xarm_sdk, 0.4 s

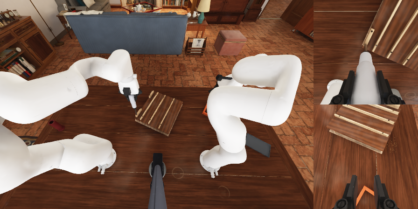R 415 -348 251, 0 64 -77, 100 1 0, 26. L 349 164 266, 0 0 -100, 0 -100 0, 34. Camera -87 2 799, 59 2 -81, 3 -100 0
right.set_servo_cartesian([415.4, -348.0, 250.6, 179.7, -40.1, 90.5])
right.set_gripper_position(250)
left.set_servo_cartesian([349.2, 164.0, 266.1, -180.0, 0.0, 0.0])
left.set_gripper_position(323)

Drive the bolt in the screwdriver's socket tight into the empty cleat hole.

left.set_servo_cartesian([348.2, 164.4, 261.0, -180.1, 0.3, 0.0])
left.set_gripper_position(0)
